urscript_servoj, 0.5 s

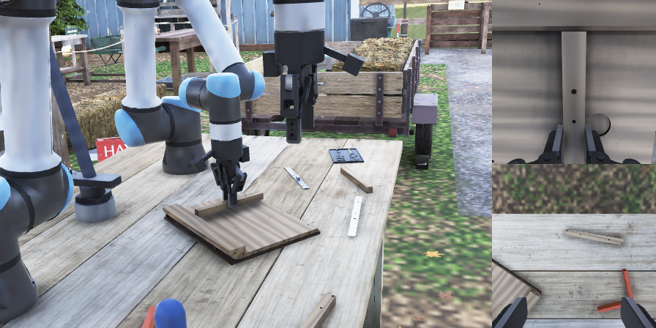R joints 0 8 85 93 90 0, 611 -288 321, 0 0 -100, 0 -100 0, 85. L joints 34 9 129 138 90 86, 343 70 55, 0 0 -100, -79 61 0, 18. Camera 804 -1100 524, -32 90 -30, 95 32 -5
servoj([-0.0046, 0.1401, 1.4881, 1.6290, 1.5699, -0.0050]) # right
rq_move(1) # right
servoj([0.5864, 0.1511, 2.2477, 2.4012, 1.5696, 1.5039]) # left
rq_move(202) # left

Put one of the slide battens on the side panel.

servoj([0.5864, 0.1740, 2.2542, 2.4305, 1.5699, 1.5038]) # left
rq_move(255) # left
